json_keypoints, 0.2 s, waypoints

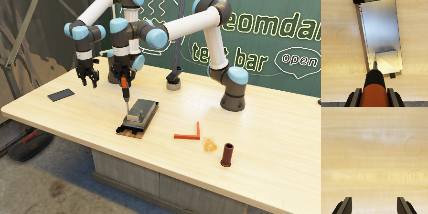R 500 -292 201, 0 0 -100, 0 100 0, 60. L 513 -51 264, -1 2 -100, 0 100 2, 35. Camera 1407 564 811, -76 -36 -54, -43 90 0
{"right": {"points": [499.7, -292.1, 321.5, 499.9, -331.5, 201.3, 500.0, -251.7, 201.6]}, "left": {"points": [514.5, -53.6, 384.3, 513.3, -24.1, 264.8, 513.4, -78.8, 263.8]}}

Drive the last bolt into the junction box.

{"right": {"points": [500.2, -293.1, 321.5, 499.3, -331.7, 201.1, 500.4, -251.8, 202.0]}, "left": {"points": [515.5, -54.0, 384.3, 514.2, -29.1, 264.7, 514.2, -74.1, 263.8]}}
